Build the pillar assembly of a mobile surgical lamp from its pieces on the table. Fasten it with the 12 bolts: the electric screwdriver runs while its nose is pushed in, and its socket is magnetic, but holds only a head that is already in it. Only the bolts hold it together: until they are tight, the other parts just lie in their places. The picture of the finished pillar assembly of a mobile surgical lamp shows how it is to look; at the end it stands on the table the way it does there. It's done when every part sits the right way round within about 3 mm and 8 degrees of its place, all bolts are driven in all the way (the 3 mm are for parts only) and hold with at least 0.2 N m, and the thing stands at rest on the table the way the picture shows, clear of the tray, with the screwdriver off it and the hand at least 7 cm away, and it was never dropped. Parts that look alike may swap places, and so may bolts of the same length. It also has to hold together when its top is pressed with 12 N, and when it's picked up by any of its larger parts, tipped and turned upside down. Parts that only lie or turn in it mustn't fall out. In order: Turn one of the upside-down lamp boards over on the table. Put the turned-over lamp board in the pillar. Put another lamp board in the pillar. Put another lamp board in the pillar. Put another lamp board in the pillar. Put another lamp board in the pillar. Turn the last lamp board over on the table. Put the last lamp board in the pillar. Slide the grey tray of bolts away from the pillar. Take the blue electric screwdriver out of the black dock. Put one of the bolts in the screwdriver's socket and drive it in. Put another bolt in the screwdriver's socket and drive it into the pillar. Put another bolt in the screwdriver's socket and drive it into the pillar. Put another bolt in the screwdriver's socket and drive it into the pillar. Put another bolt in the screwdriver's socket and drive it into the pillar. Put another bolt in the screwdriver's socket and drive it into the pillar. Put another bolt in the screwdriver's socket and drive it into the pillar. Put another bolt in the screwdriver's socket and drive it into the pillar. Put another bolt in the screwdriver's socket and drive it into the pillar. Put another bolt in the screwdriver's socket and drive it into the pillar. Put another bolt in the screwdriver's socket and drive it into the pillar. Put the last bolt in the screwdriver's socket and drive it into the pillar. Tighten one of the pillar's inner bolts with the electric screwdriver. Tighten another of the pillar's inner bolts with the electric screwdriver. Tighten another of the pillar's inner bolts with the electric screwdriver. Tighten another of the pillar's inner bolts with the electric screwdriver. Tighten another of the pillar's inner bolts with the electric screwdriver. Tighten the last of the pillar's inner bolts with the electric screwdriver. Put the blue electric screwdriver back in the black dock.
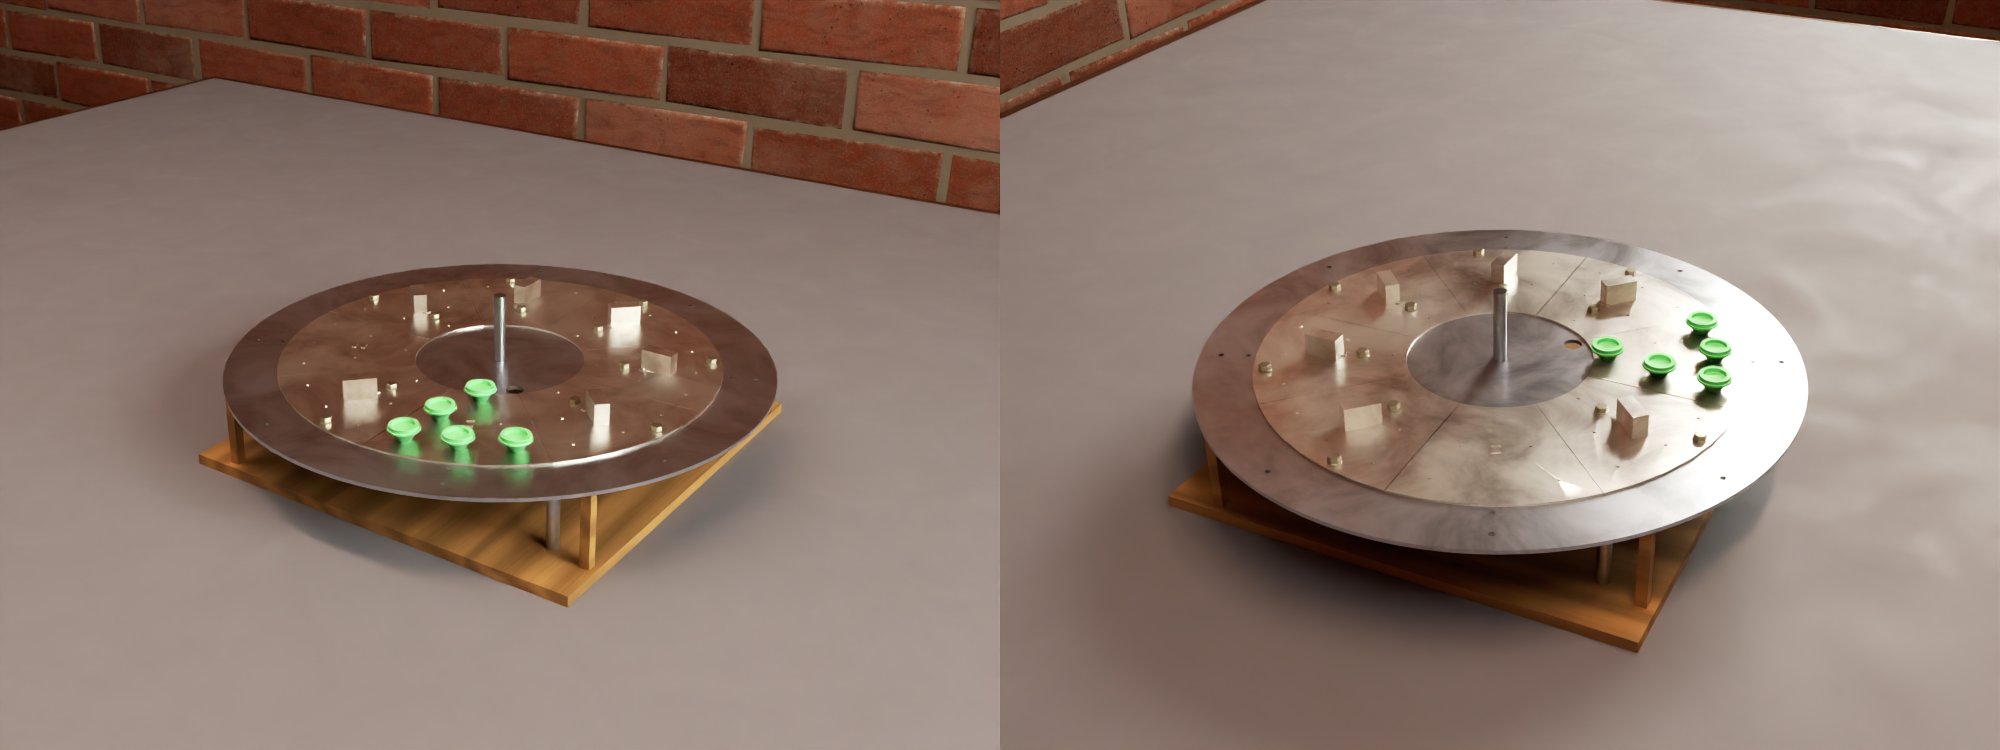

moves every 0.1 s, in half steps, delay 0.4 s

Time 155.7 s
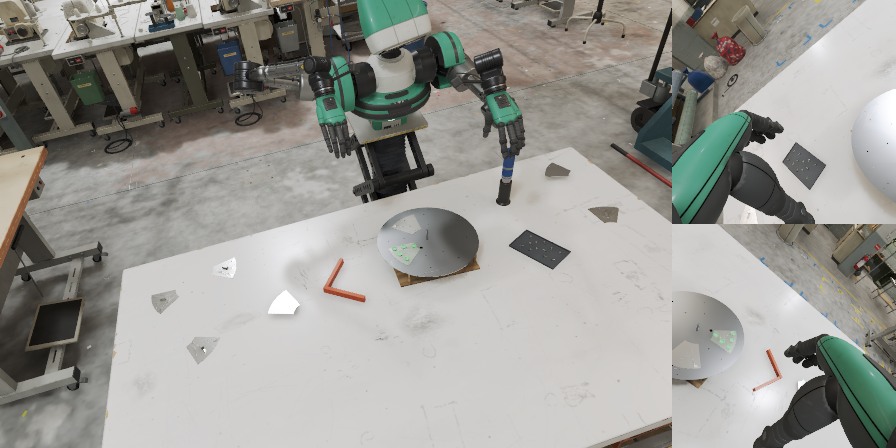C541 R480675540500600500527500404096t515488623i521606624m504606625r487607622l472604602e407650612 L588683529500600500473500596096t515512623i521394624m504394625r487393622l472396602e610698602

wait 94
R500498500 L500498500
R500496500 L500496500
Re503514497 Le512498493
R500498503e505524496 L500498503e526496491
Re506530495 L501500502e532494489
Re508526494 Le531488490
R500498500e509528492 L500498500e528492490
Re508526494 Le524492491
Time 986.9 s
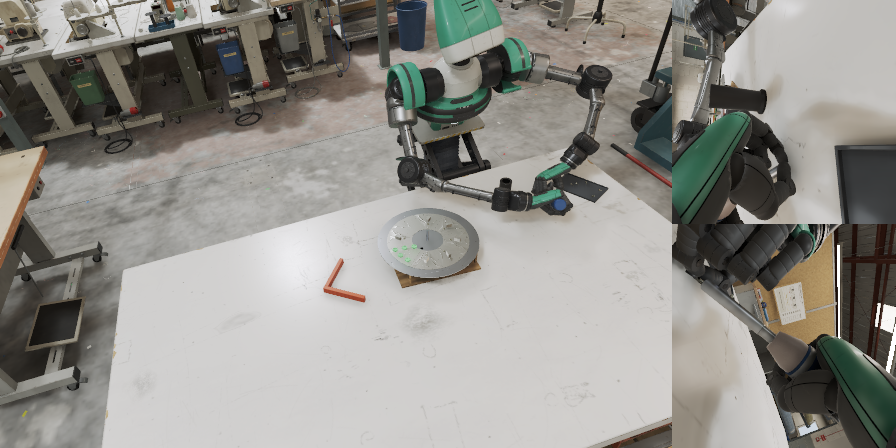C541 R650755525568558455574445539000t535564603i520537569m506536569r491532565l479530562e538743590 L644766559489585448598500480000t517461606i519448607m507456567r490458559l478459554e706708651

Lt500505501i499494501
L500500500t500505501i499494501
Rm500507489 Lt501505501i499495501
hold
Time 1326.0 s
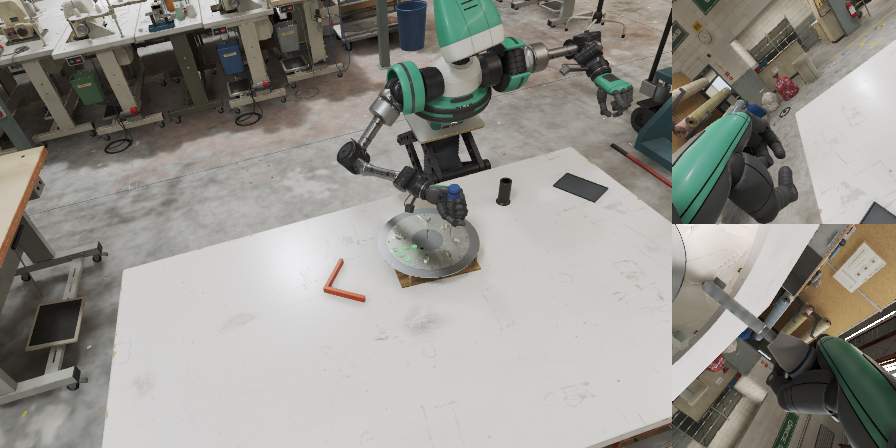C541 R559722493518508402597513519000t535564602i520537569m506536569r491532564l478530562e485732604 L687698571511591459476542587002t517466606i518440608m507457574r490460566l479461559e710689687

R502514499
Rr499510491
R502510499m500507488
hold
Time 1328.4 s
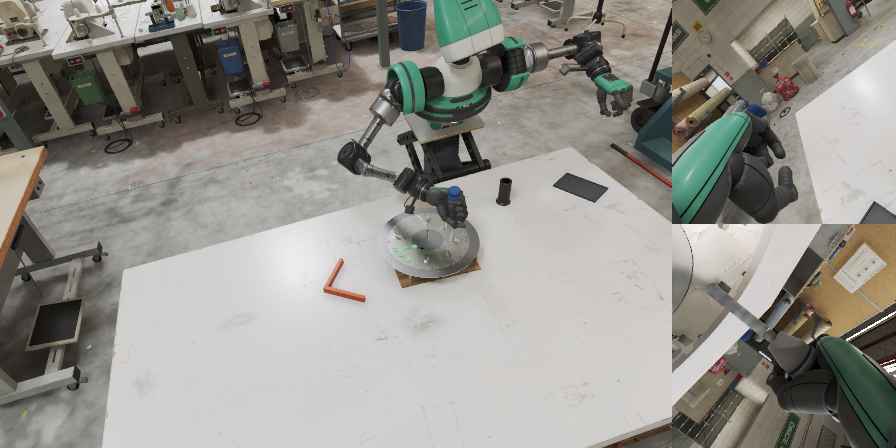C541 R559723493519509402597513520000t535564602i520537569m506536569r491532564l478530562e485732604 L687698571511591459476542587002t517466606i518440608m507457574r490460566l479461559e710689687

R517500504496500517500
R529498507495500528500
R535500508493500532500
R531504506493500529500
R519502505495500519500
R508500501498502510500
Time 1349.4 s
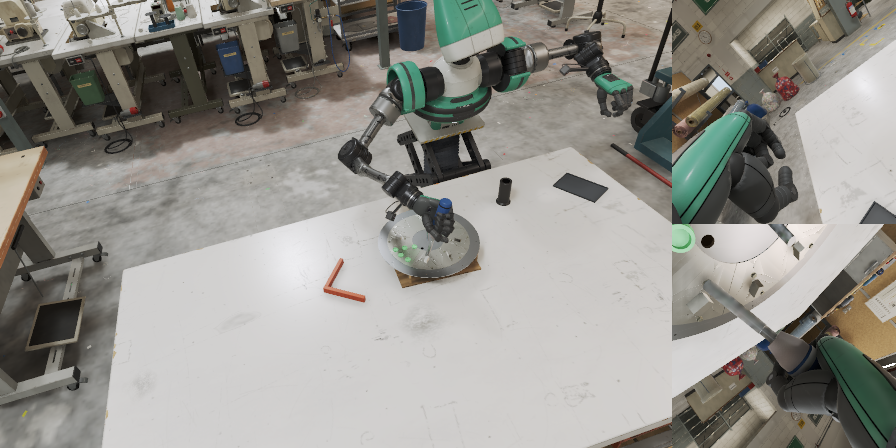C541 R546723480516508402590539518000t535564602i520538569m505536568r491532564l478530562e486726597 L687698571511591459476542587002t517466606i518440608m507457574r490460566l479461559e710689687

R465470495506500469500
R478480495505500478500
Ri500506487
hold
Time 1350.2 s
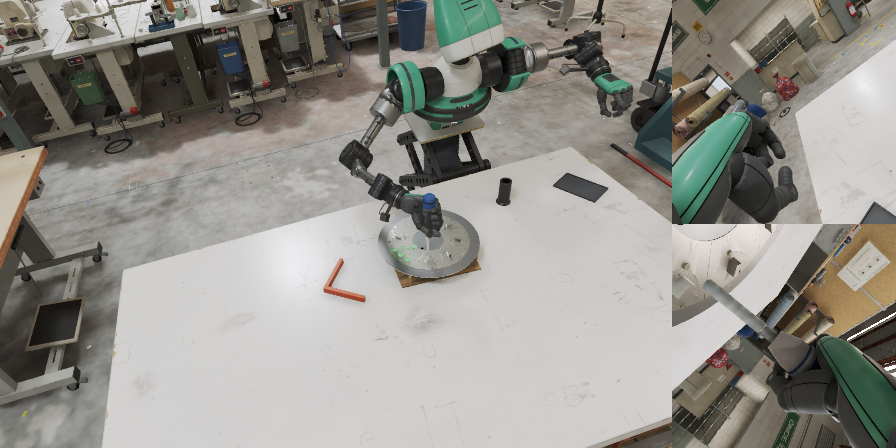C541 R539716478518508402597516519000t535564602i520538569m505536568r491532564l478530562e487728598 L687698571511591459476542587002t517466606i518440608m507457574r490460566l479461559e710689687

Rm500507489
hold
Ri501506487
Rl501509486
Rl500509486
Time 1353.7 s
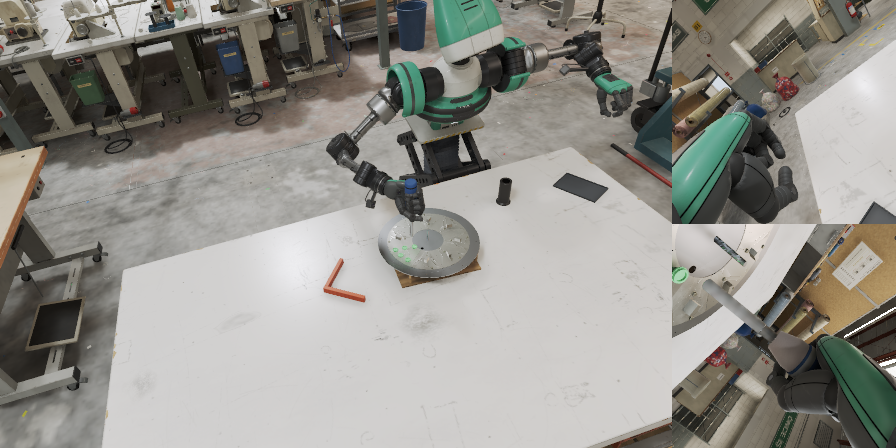C541 R526713496518508402597514519000t535564602i520537569m506536568r491532564l478530562e474727615 L687698571511591459476542587002t517466606i518440608m507457574r490460566l479461559e710689687

Ri500506487
hold
hold
Rm499507489
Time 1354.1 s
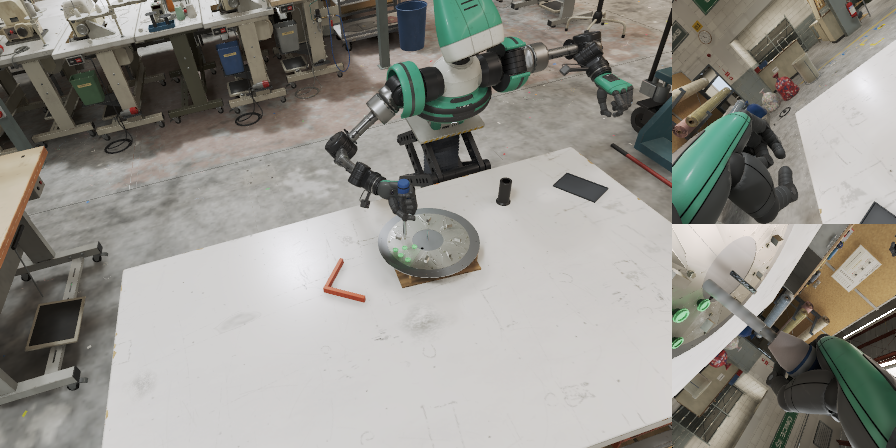C541 R524718499518507402597514519000t535564602i520537569m506536568r491532564l478530562e474730619 L687698571511591459476542587002t517466606i518440608m507457574r490460566l479461559e710689687

hold
hold
Ri501506487
Rm500507489
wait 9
R500504500
R500510500
R500510500
R498506501
R498504501
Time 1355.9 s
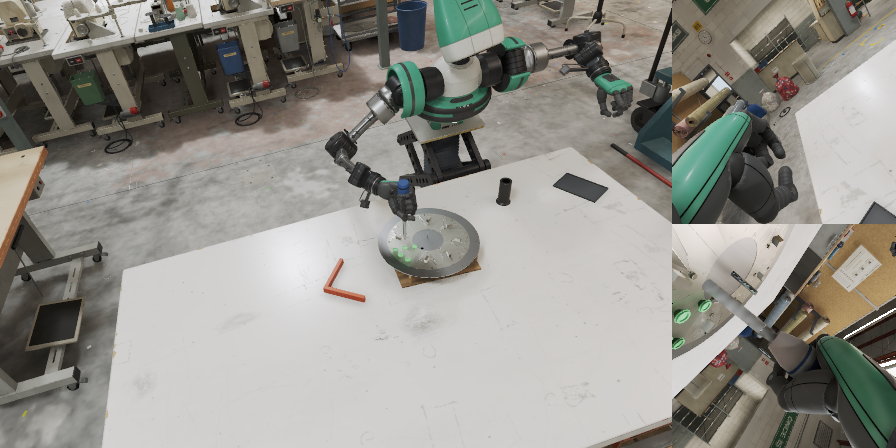C541 R524719499518508402597514519000t535564602i520538569m505536568r491532564l478530562e474730620 L687698571511591459476542587002t517466606i518440608m507457574r490460566l479461559e710689687

R498504501
R500504500
R502506499
R500510497m501507489
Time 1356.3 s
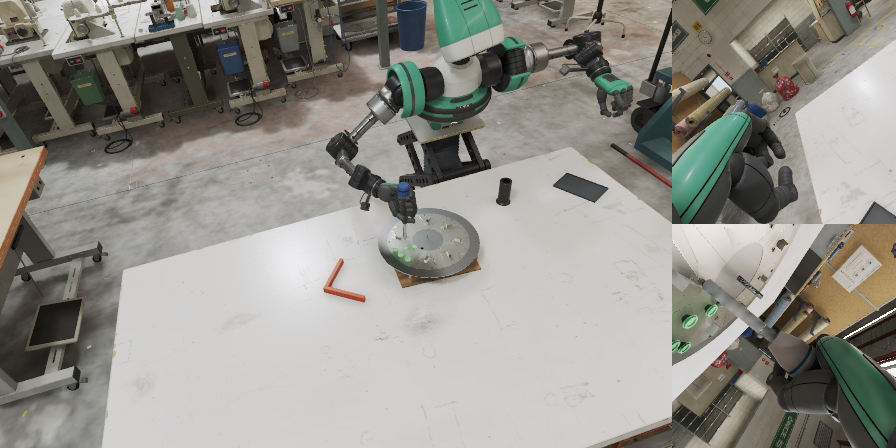C541 R524721499518508402597514519000t535564602i520538569m505536568r491532564l478530562e474731620 L687698571511591459476542587002t517466606i518440608m507457574r490460566l479461559e710689687

R500514497
R503512497
Rm500507489
hold
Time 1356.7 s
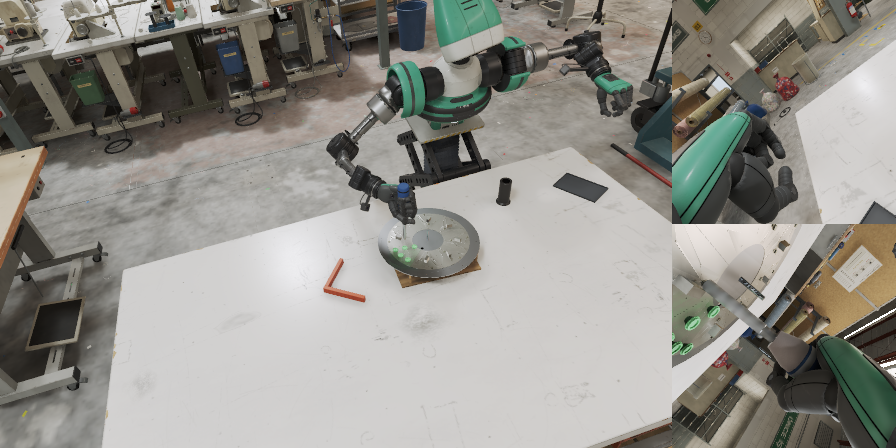C541 R524721499518508402597514519000t535564602i520537569m505536568r491532564l478530562e475731620 L687698571511591459476542587002t517466606i518440608m507457574r490460566l479461559e710689687

Rr499510492
R500508503
R500504503
hold
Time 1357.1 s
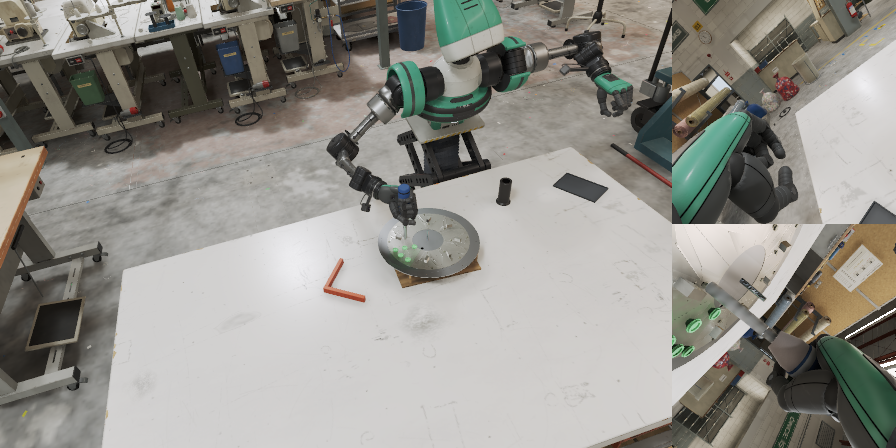C541 R524722499518509402597514519000t535564602i520537569m506536568r491532564l478530562e475731619 L687698571511591459476542587002t517466606i518440608m507457574r490460566l479461559e710689687

R502506499
R501504502
R501500504
R501500504
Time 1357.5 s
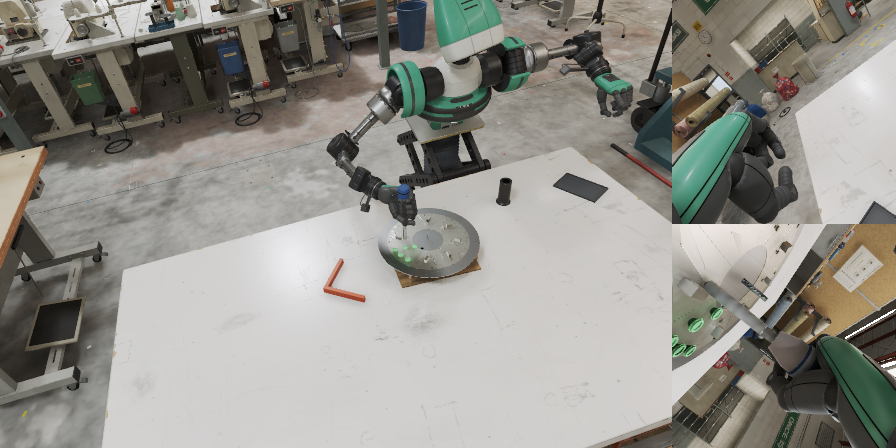C541 R524722499518508402597514519000t535564602i520537569m506536568r491532564l478530562e475731619 L687698571511591459476542587002t517466606i518440608m507457574r490460566l479461559e710689687

Rr499510491
hold
Rm499507489
Rl501509486
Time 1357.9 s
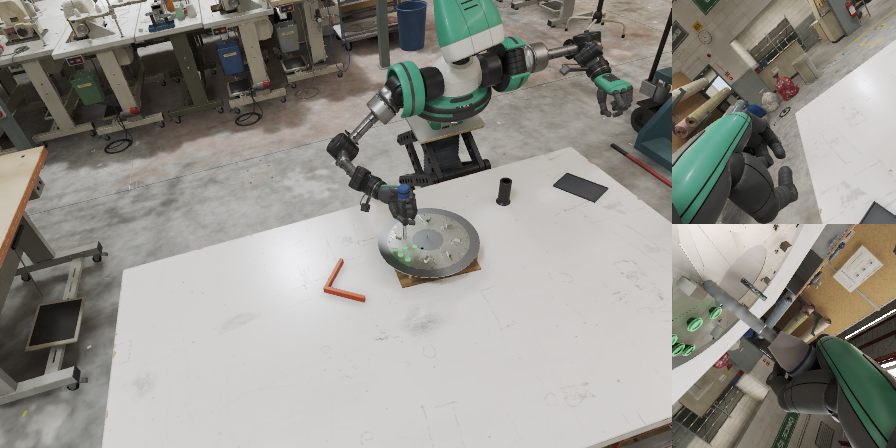C541 R524722499518508402597514519000t535564602i520537569m506536568r491532564l478530562e475731619 L687698571511591459476542587002t517466606i518440608m507457574r490460566l479461559e710689687

hold
Rm500507489
hold
R500506500l500509486
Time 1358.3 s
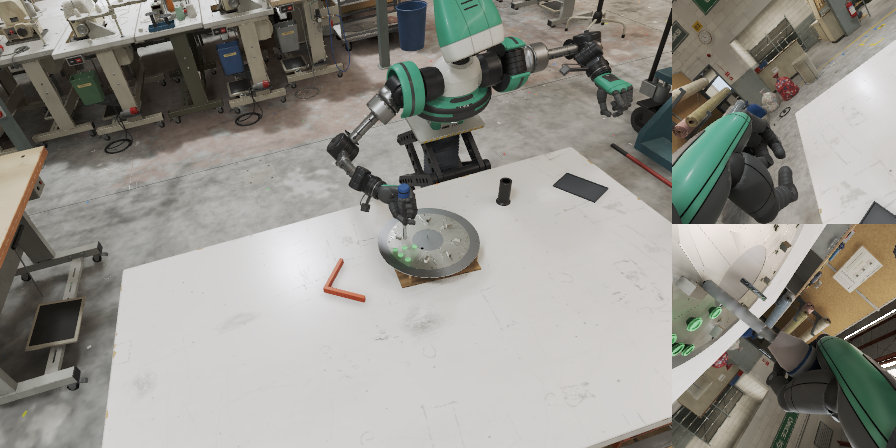C541 R524722499518508402597514519000t535564602i520537569m505536568r491532564l478530562e475732620 L687698571511591459476542587002t517466606i518440608m507457574r490460566l479461559e710689687

R500510500
R500512500e500502503
R500514500
hold
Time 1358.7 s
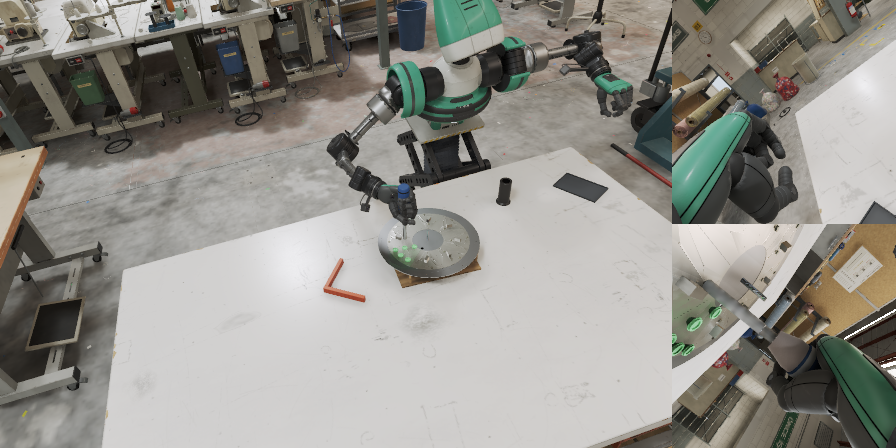C541 R524722499518508402597514519000t535564602i520537569m505536568r491532564l479530562e475732620 L687698571511591459476542587002t517466606i518440608m507457574r490460566l479461559e710689687

hold
R500510500
Ri501506487
R501510502
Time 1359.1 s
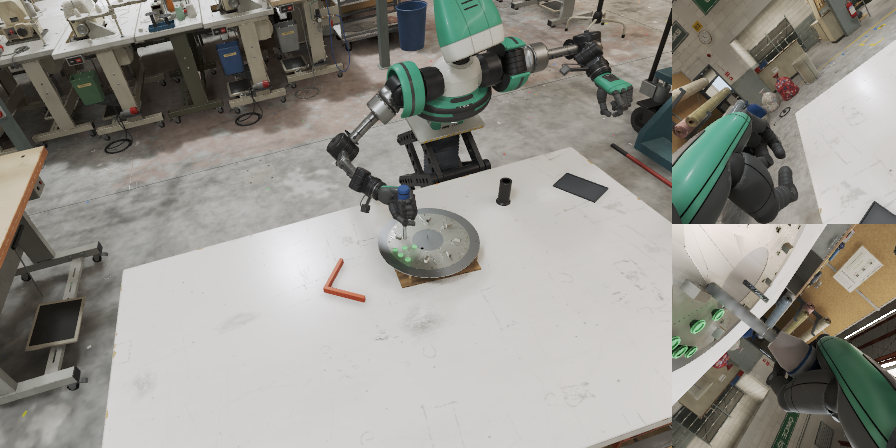C541 R524723499518508402597514519000t535564602i520537569m505536568r491532564l478530562e475732620 L687698571511591459476542587002t517466606i518440608m507457574r490460566l479461559e710689687

hold
hold
R500510500
hold
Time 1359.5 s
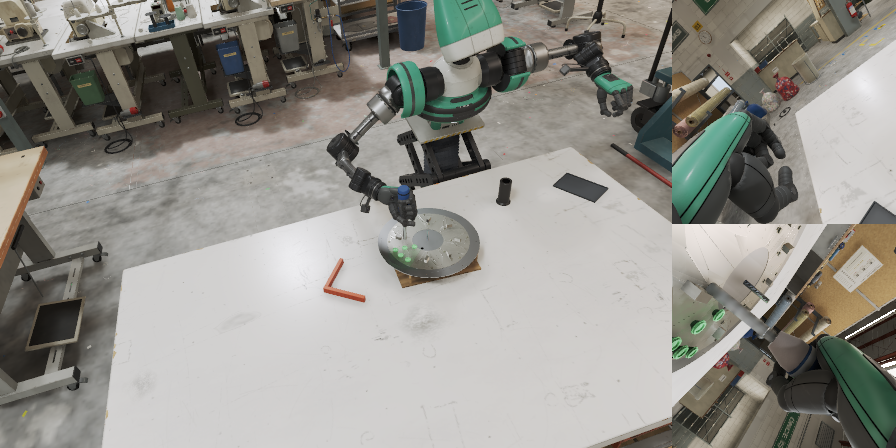C541 R524723499518508402597514519000t535564602i520537569m505536568r491532564l478530562e475732619 L687698571511591459476542587002t517466606i518440608m507457574r490460566l479461559e710689687

R501510502
hold
R500510500m501507489
hold
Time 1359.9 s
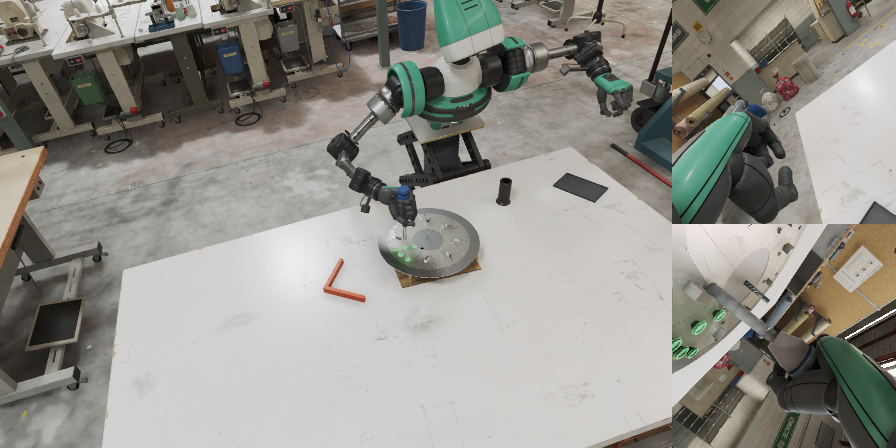C541 R524723499518508402597514519000t535564602i520537569m505536568r491532564l478530562e475732619 L687698571511591459476542587002t517466606i518440608m507457574r490460566l479461559e710689687

hold
Rm500507489
hold
hold
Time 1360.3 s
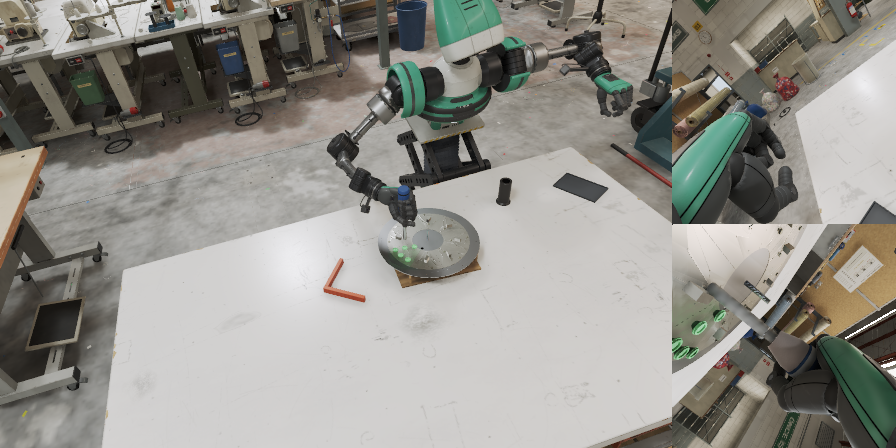C541 R524723499518508402597514519000t535564602i520537569m506536568r491532564l478530562e475732620 L687698571511591459476542587002t517466606i518440608m507457574r490460566l479461559e710689687

hold
hold
hold
hold
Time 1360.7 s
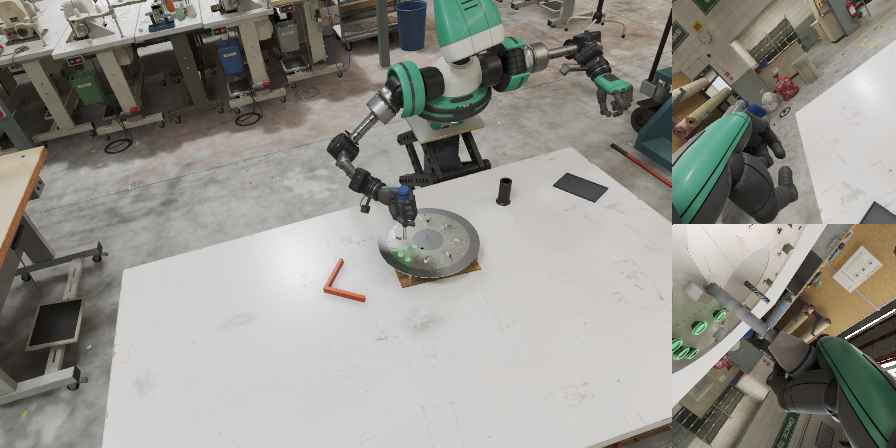C541 R524723499518508402597514519000t535564602i520537569m506536568r491532564l478530562e475732619 L687698571511591459476542587002t517466606i518440608m507457574r490460566l479461559e710689687

hold
R504508502500500503500
R515502506497500515500
R529498510493500526500
R536500512493500532500e475456498
R535504510494500531500
R525506508497500521500
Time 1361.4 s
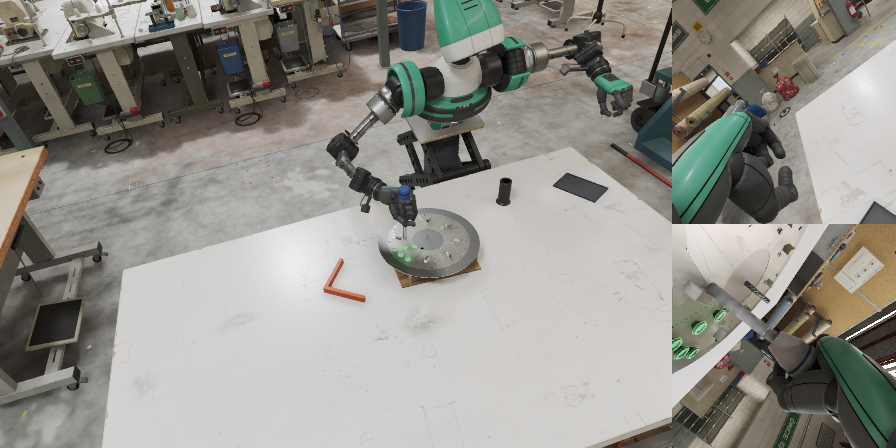C541 R524723499518509402597516519000t535564603i520537569m506536569r491532564l478530562e475731619 L687698571511591459476542587002t517466606i518440608m507457574r490460566l479461559e710689687

R514504504499500511500
R505500503m499507489
R498492501502500499500
R486482499504500486500e503508503
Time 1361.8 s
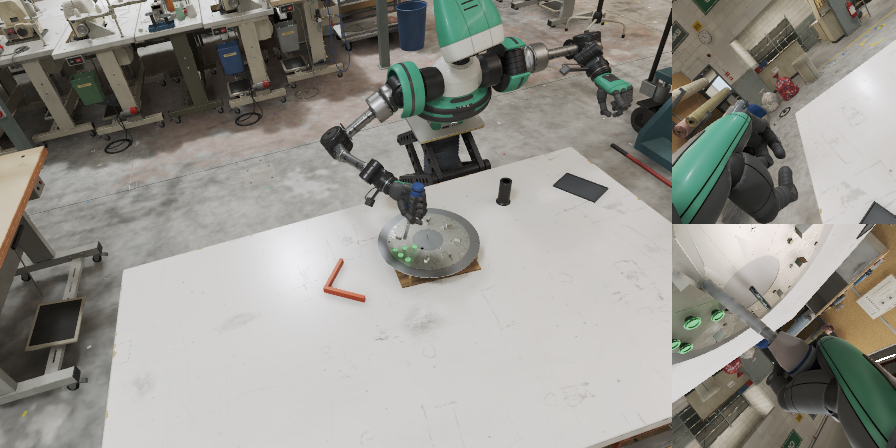C541 R531723500516507402591538518000t535564603i520537569m506536568r491532564l478530562e470722618 L687698571511591459476542587002t517466606i518440608m507457574r490460566l479461559e710689687

R471470496507500474500m500507489
R463464497507500468500
R466472494507500471500
R481484495503502482500r498510491
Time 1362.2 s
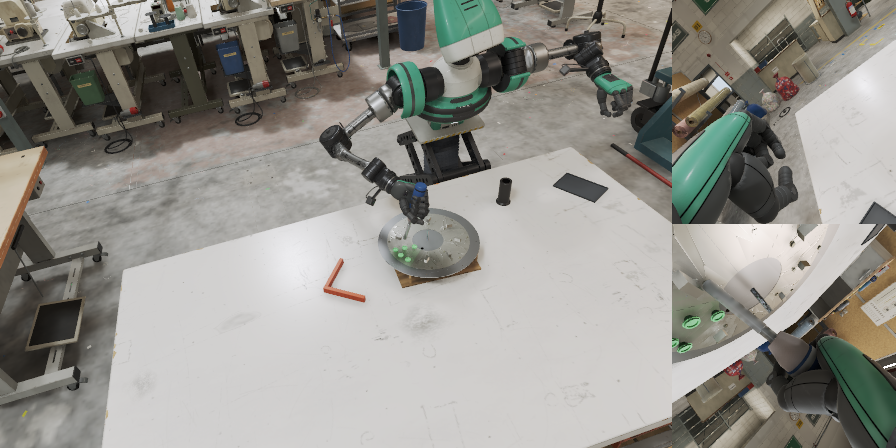C541 R532723500517508402590538518000t535564602i520537569m505536568r491532564l478530562e470721618 L687698571511591459476542587002t517466606i518440608m507457574r490460566l479461559e710689687

R493494498502502493500
hold
hold
hold
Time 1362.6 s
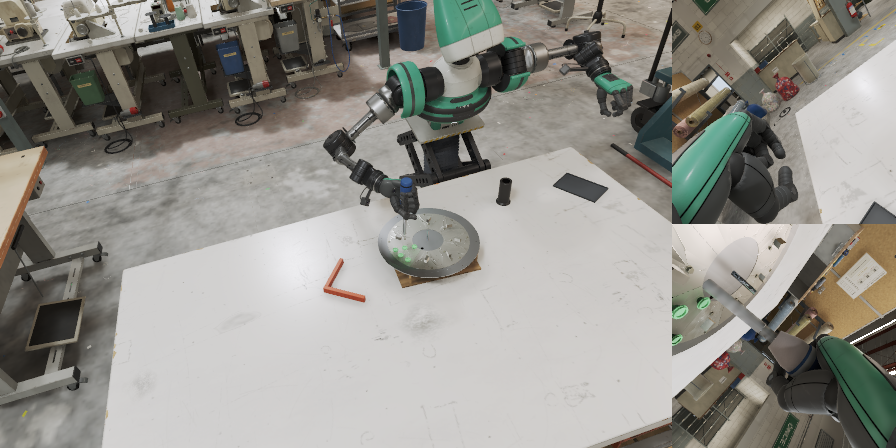C541 R525717499518507402597516519000t535564602i520537569m505536568r491532564l478530562e473728619 L687698571511591459476542587002t517466606i518440608m507457574r490460566l479461559e710689687

hold
hold
hold
hold
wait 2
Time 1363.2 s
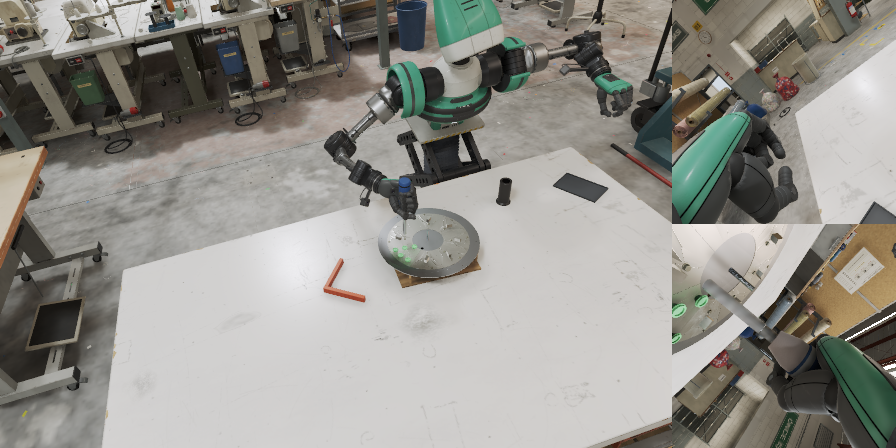C541 R525717499518508402597516519000t535564602i520537569m506536568r491532564l478530562e473728619 L687698571511591459476542587002t517466606i518440608m507457574r490460566l479461559e710689687

Rr499510492
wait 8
Rr499510491
hold
hold
hold
Rm501507489
hold
hold
Rm500507489
hold
Ri500507488l500509487
hold
hold
hold
hold
Rm499507489
hold
Ri501506487
hold
hold
Rm500507489
hold
hold
hold
R501496502
R508486506502500499500e494490502
R517472517502500496500
R541476534502500496500e486484514
R568490548
R579500554e480478519
R576504554
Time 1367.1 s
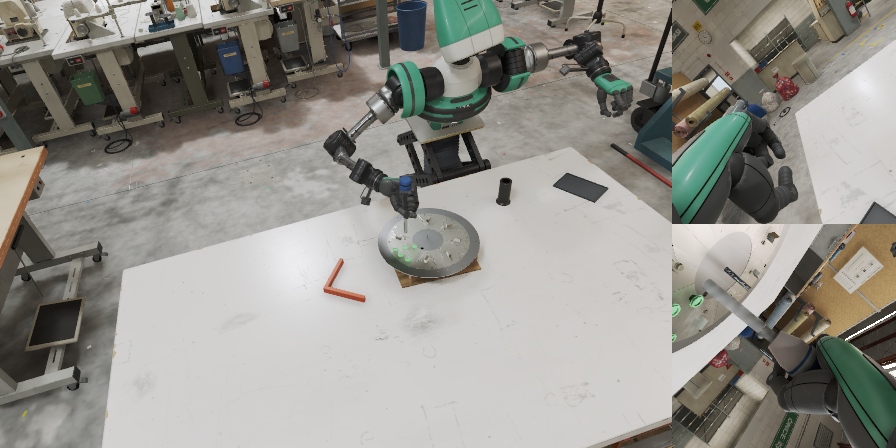C541 R526714501518508402597514519000t535564602i520538569m505536568r491532564l478530562e472727619 L687698571511591459476542587002t517466606i518440608m507457574r490460566l479461559e710689687

R553518539e489486512
R524530519
R505526506
R500510503
